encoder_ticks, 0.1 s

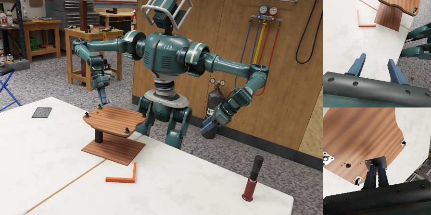R joints 79 53 -86 118 -97 58 -104, 437 -104 269, 21 48 -85, 15 84 52, 7. L joints 54 91 -59 93 -54 80 -77, 385 428 296, 9 -58 -81, -97 -25 8, 56. Torso joints 476. Base. Camera 1336 731 808, -80 -44 -41, -52 85 10
2948,2656,1072,3393,949,2703,870,7,2664,3078,1375,3101,1435,2955,1173,56,476,0,0,2048

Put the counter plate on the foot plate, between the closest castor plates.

2966,2641,1041,3410,879,2764,851,0,2656,3091,1385,3045,1352,3000,1205,56,476,0,0,2048
